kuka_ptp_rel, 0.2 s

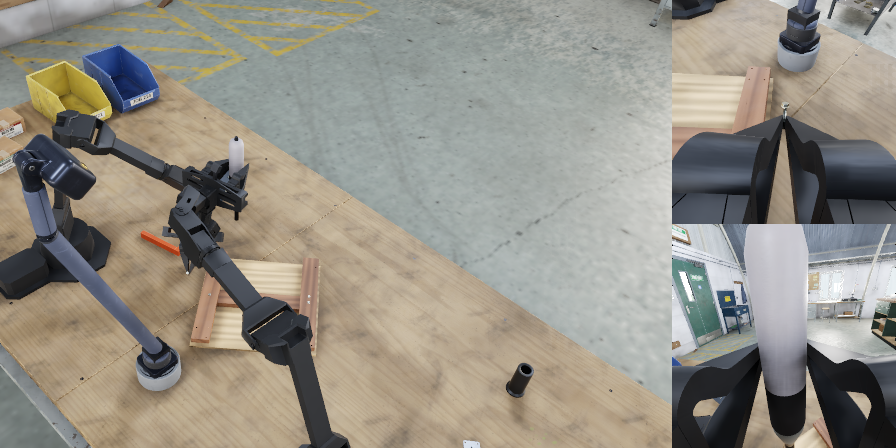R joints 86 24 53 -85 74 -104, 292 43 445, 97 22 -1, 22 -98 0, 32. L joints 43 10 115 52 73 59, 200 128 108, -58 -48 -66, -64 77 0, 2. Camera -453 -778 1339, 59 43 -69, 66 -74 10

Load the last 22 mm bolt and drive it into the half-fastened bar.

R: GRIP(22.0)
L: PTP_REL {A1 0.02, A2 0.00, A3 4.95, A4 18.59, A5 1.51, A6 -7.99}
L: GRIP(0.0)
